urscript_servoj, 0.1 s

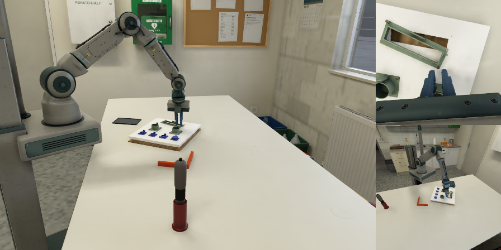R joints 1 50 -13 97 30 33 -79, 615 -75 69, 10 9 -99, 70 -71 1, 12. Torso joints 547. Base. Camera -253 -1186 569, 60 72 -34, 77 -64 2
servoj([0.0205, 0.8689, -0.2198, 1.6859, 0.5240, 0.5747, -1.3784])
rq_move(227)
set_torso([0.547])
set_base([0.000, 0.000, 0.0000])

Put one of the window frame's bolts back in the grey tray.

servoj([0.0335, 0.8865, -0.2060, 1.6767, 0.5307, 0.5681, -1.3876])
